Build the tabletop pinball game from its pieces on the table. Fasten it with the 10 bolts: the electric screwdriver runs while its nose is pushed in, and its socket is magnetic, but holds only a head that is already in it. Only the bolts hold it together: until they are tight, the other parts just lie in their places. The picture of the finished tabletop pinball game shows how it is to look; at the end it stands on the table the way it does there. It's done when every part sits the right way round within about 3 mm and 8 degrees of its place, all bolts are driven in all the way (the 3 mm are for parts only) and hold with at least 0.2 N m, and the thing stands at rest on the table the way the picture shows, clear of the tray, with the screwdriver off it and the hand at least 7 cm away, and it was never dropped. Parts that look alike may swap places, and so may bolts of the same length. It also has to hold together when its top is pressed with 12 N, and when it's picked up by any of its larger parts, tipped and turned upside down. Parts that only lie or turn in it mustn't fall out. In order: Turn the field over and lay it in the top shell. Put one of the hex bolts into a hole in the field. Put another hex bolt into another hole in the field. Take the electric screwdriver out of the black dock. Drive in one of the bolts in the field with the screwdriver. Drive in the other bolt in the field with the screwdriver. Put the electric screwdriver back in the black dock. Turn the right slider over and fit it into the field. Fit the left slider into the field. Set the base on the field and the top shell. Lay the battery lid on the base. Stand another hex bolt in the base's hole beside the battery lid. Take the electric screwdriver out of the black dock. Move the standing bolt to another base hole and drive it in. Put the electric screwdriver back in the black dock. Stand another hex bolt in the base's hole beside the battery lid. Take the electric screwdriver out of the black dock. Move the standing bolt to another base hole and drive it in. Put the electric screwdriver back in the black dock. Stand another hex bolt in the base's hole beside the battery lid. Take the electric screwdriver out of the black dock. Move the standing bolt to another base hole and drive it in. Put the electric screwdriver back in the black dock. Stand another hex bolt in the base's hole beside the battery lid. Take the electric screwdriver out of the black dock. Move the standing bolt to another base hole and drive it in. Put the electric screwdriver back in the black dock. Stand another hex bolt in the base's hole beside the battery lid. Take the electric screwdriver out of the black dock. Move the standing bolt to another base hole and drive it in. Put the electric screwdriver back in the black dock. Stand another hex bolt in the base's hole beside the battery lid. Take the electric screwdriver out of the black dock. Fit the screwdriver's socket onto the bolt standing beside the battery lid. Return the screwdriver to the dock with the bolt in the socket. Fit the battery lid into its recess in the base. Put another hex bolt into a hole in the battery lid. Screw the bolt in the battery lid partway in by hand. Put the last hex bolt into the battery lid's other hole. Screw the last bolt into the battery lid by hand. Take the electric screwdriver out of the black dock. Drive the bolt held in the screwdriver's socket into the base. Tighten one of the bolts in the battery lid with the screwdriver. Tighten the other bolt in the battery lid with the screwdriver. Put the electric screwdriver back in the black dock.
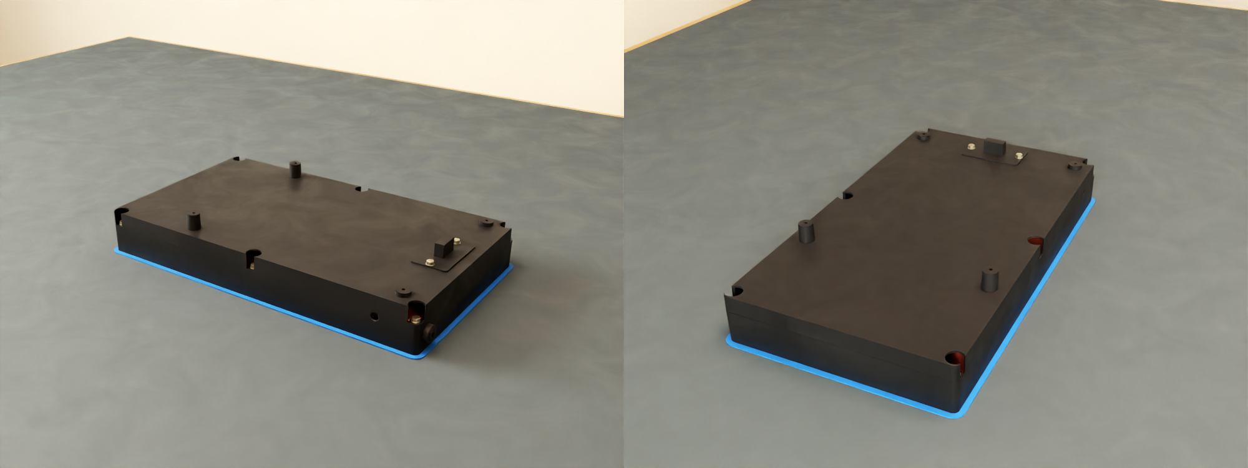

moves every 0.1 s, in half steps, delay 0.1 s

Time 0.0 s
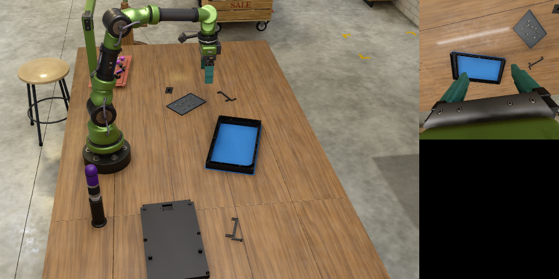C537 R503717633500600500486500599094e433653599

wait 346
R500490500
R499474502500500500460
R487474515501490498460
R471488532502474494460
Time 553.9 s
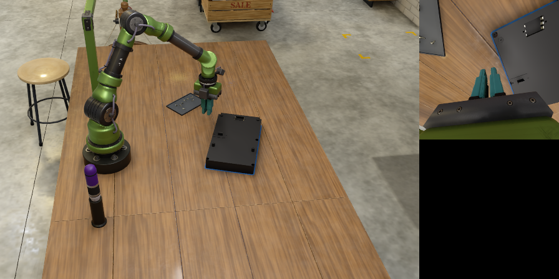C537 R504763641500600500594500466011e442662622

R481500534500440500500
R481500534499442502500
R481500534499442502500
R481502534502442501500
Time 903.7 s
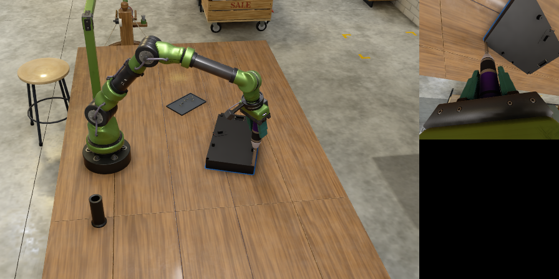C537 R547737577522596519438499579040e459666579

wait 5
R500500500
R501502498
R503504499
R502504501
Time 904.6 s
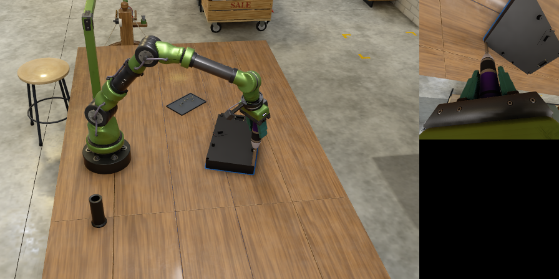C537 R547737577522596519438499579040e459666579

R500508500
R500510500
R500510500
hold
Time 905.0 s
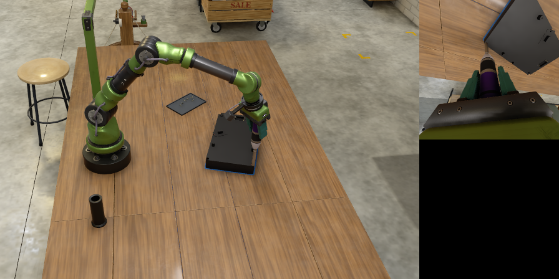C537 R547738577522596519438499579040e459666579

R500510500
hold
R502510501
hold
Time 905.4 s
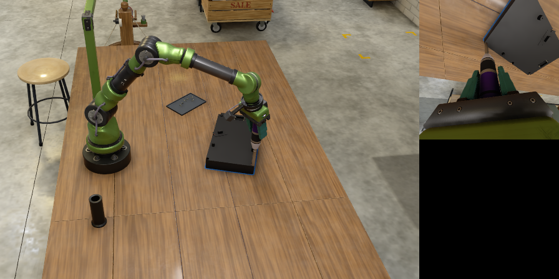C537 R547738577522596519438499579040e459666579

R500510500
R500510500
R500510500
hold
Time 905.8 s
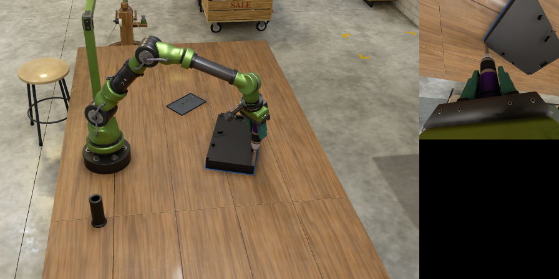C537 R547739577522596519438499579040e459666579

R500510500
hold
R500510500
R500512500
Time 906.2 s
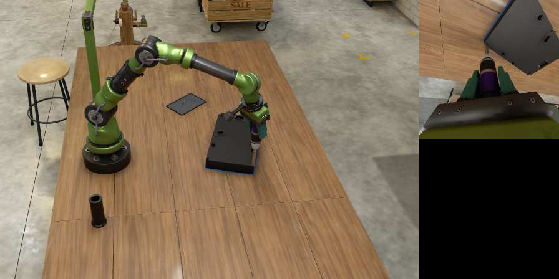C537 R547739577522596519438499579040e459666579

hold
hold
hold
hold
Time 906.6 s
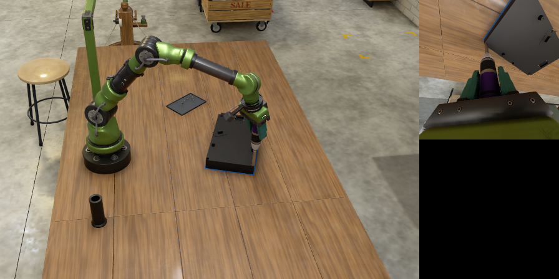C537 R547739577522596519438499579040e460666579

hold
hold
hold
hold
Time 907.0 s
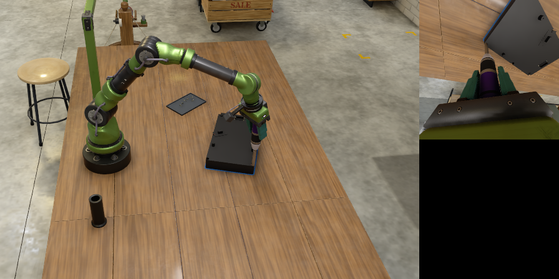C537 R547739577522596519438499579040e460666579

hold
hold
hold
hold
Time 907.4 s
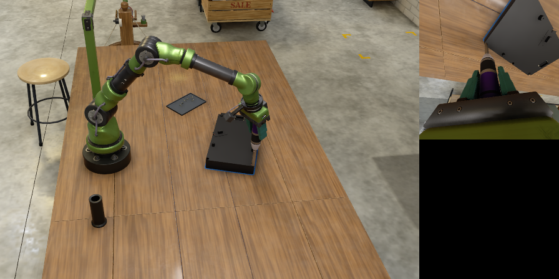C537 R547739577522596519438499579040e460666579

hold
hold
hold
hold
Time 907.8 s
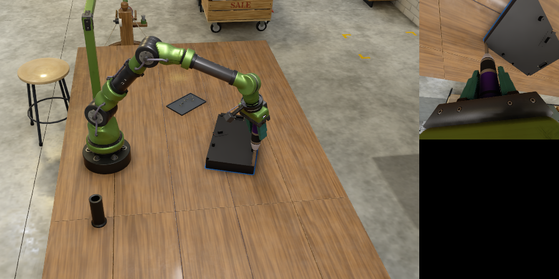C537 R547739577522596519437499578040e460666579

hold
hold
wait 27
R500506500
R500502500
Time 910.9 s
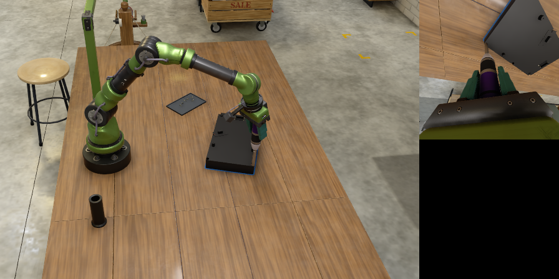C537 R547739577523596519438499579040e460666579

R500500500
R501500503
R501500503
R500500500
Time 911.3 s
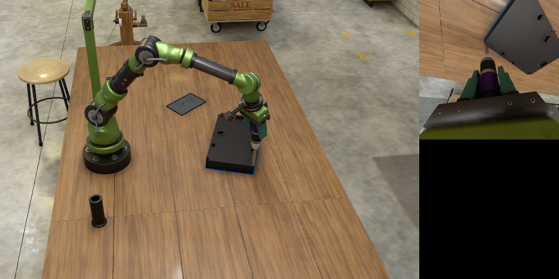C537 R547738577523596519438499579040e459666579

hold
R503498499
hold
R502498501
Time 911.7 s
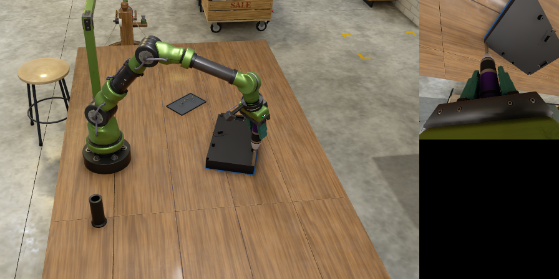C537 R547738577522596519438499579040e460666579

R499496502
R497496501
R498496499
R501496498
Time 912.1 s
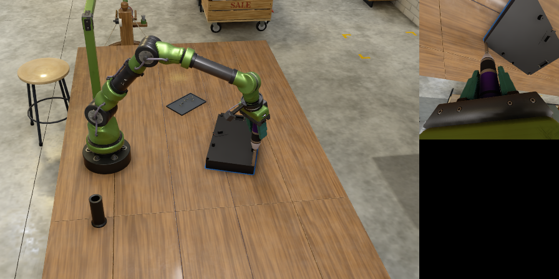C537 R547738577523596519438499579040e459666579

R503494499
hold
R502494501
R501494503
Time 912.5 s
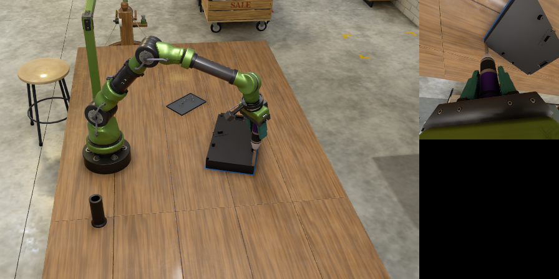C537 R547738577522596519438499579040e460666579

R499492502
hold
R499492497
R501496498
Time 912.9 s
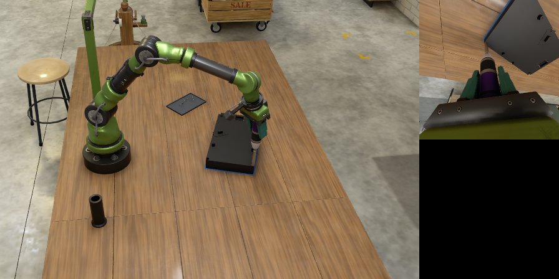C537 R547738577523596518438499579040e459666579

hold
R501498503
hold
R499496502
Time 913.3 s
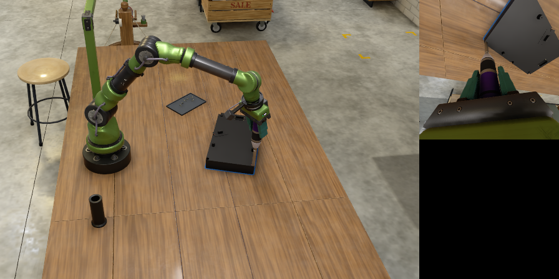C537 R547737577522596519438499579040e459666579

R498494499
hold
hold
hold
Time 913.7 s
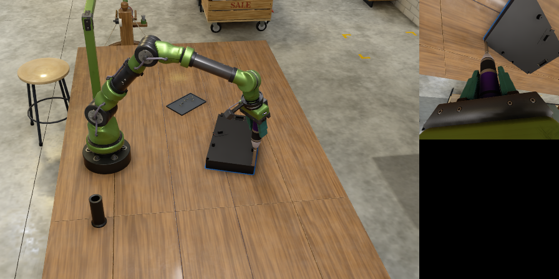C537 R547737577523596519438499579040e459665579

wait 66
R500492500
R499478502
R494464494500508500500
R479458474500522500500
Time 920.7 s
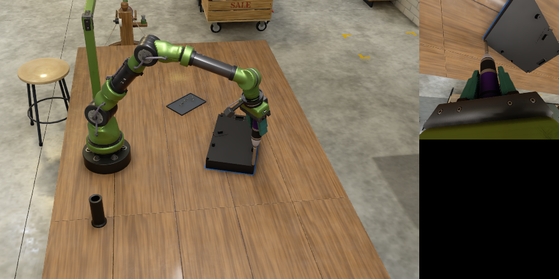C537 R547734577523596519439499579040e459665579

R464456457500536500500
R453458445500546500500
R446462438500554500500
R443466437500558500500
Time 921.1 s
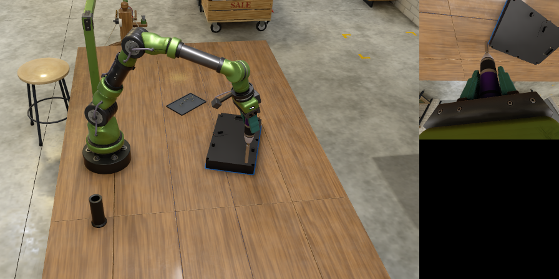C537 R538725567528595511465499594040e450660581

R440470438500558500500
R437478442499558502500
R436482445499558502500
R436484452500558500500
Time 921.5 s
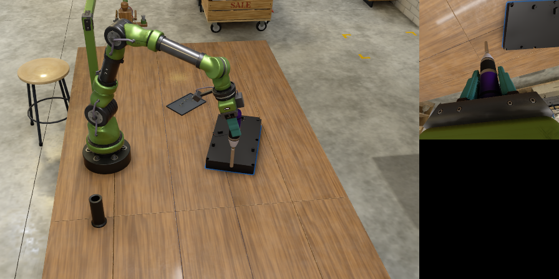C537 R525720554530596498509499600040e438654583

R435486454500558500500
R434490458500558500500
R435494462500558500500
R436496464499558502500
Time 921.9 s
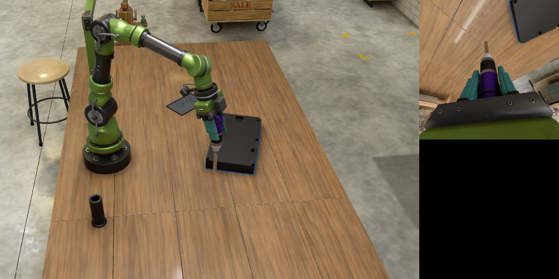C537 R511717544527595486551499586040e428651586

R437498467501558503500
R434500470502558501500
R434500470500558500500
R436500471500558500500
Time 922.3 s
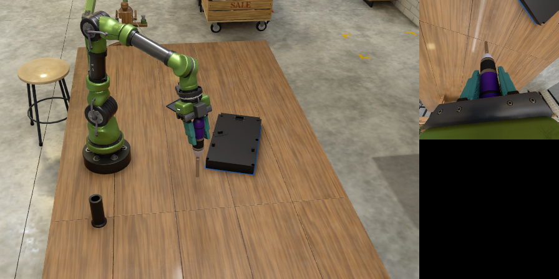C537 R496717537517596476583499556040e420651588

R436500471500558500500
R438498471500558500500
R440498472500558500500
R442496473500558500500
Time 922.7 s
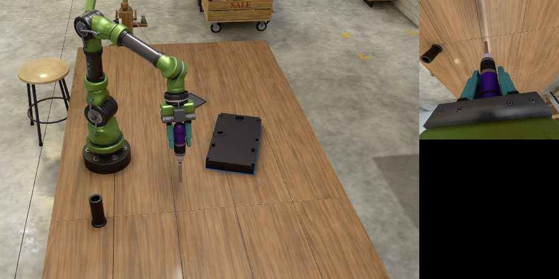C537 R482718530506596471599498515040e415650589

R445496474499558502500
R450496473499558502500
R452498474500558500500
R451498476500558500500
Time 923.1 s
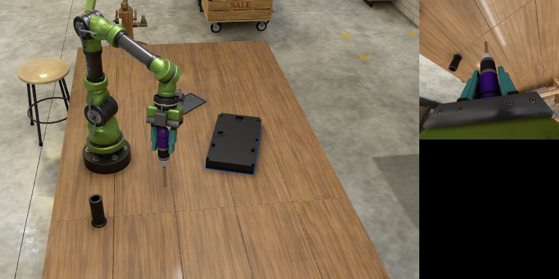C537 R470717524492596472596499471040e415650589

R453496476500556500500
R453496476500556500500
R452498478500558500500
R452498478500558500500
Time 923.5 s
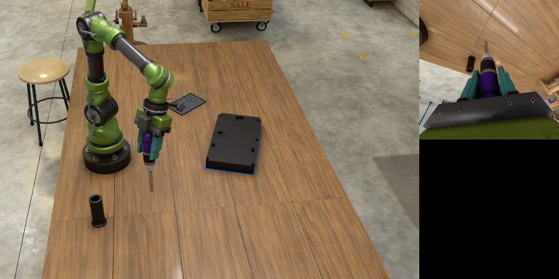C537 R460717519481596478574499432040e417650587

R452498478500558500500
R454498479500556500500
R454500481499556502500
R455500483499558502500
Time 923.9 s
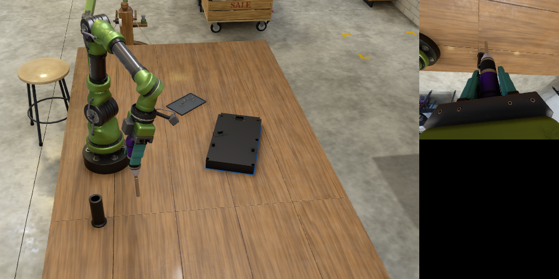C537 R449717514474596488538499407040e420651585

R454498485500558500500
R454496487500558500500
R452496491500556500500
R452496493500556500500
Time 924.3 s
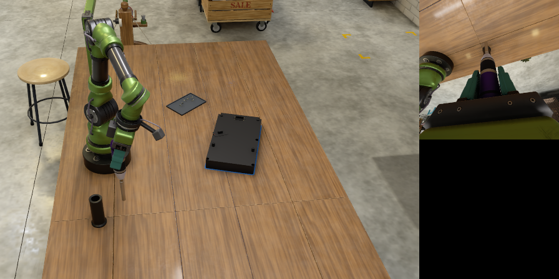C537 R439717511471596501494499400040e424651581

R449496496500554500500
R445496501499546502500
R445498507499536502500
R451500516500520500500
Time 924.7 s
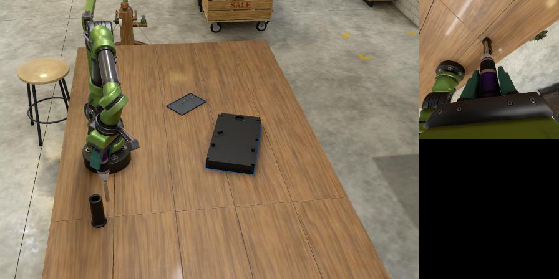C537 R427717510473596512457499410040e424652578

R460500521
R471500518
R482500511
hold
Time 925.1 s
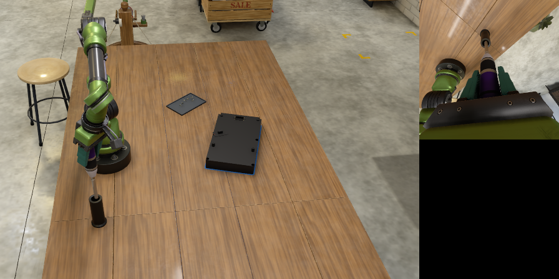C537 R419717514474596513452499412040e419651582

hold
R500498500
hold
R500498500500502500500
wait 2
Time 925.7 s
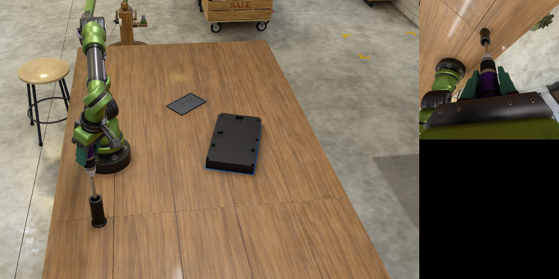C537 R419717514474596513451499413040e419651582

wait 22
R499498502
R501498504
R501508504
R499526502
R499538502
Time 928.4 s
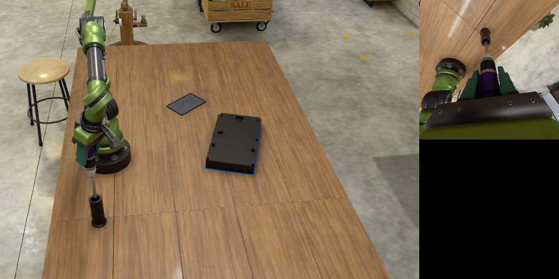C537 R419718515474596513451499413040e418651583

R499542502
R500548500
R500560500
R500564500
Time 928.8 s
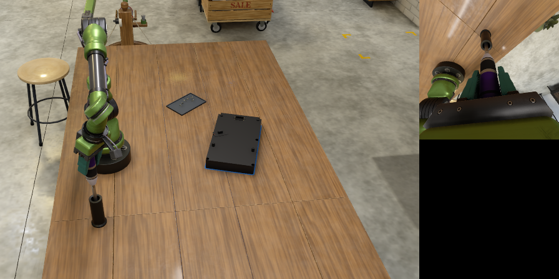C537 R419728515474596514451499413040e420651581

R500556500
R502544501
R502530501
R500518500
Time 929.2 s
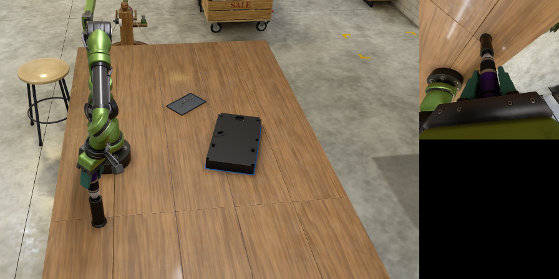C537 R419741515474596514451499413040e424652577

R500510500
hold
R501502503
hold
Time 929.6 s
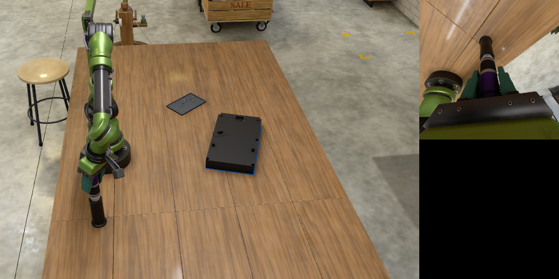C537 R419744515474596513451498413040e425652576

hold
hold
hold
hold
R499502504502500501520
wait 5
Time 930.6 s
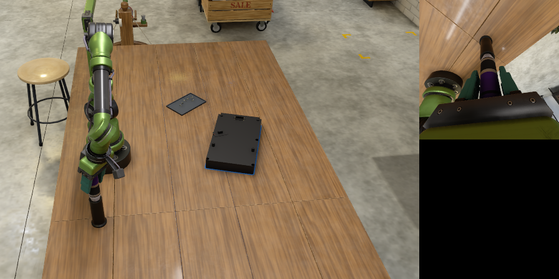C537 R419744515474596513451499413052e425652576

hold
hold
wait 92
R508490496
R516476490
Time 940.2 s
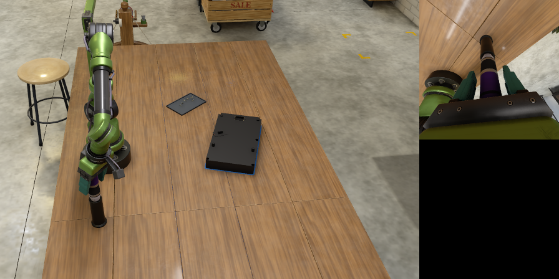C537 R419744515474596513451499413060e425652576

R526460485
R535448482
R547438479500498500500
R557432479501496498460
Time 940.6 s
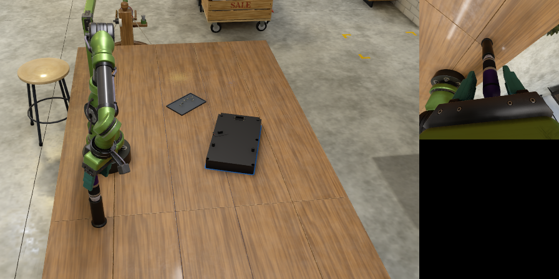C537 R424736513474596513451499413060e426653576

R575452495499492497460
R591480517499488497460
R593504532499484497500
R590518542499480496463
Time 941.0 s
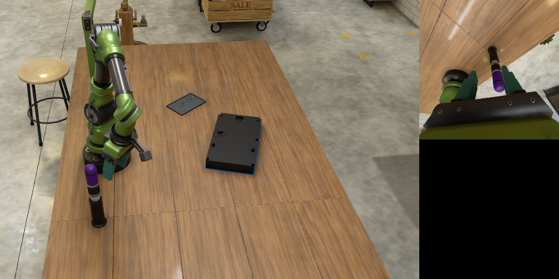C537 R440726512474596511457499410047e429653577

R587524549497480495500
R586524553498480493500
R583524556500480494500
R579522561499480496500
